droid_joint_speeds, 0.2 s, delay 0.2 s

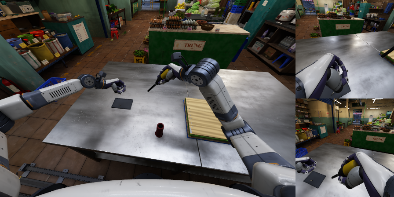R joints 46 29 -30 125 39 -86 70, 546 -66 285, 18 59 -79, 98 -11 14, 27, tips 15 24 124, 24 65 125, 6 67 125, -10 43 56, -22 42 51. L joints 74 56 -86 95 102 -33 27, 596 151 148, -16 -62 -77, -97 24 0, 0, tips 18 -40 106, 20 -53 107, 7 -45 65, -10 -42 58, -21 -41 52. Torso joints 649. Base. Head 0 48. Camera 129 0 599, 67 0 -74, 0 -100 0

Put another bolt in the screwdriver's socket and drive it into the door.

[-0.04, -0.39, -0.23, -0.08, -0.55, 0.09, 0.34, 0.88, 0.000, 0.000, 0.000, 0.000, 0.000, 0.000, 0.000, 0.000, 0.000, 0.000, 0.000, 0.000, 0.000, 0.000, 0.000, -0.22, -0.10, 0.32, -0.14, 0.55, -0.18, -0.40, 0.99, 0.000, 0.000, 0.000, 0.000, 0.000, 0.000, 0.000, 0.000, 0.000, 0.000, 0.000, 0.000, 0.000, 0.000, 0.000, 0.000, 0.000, 0.000, 0.00, 0.00, 0.00]
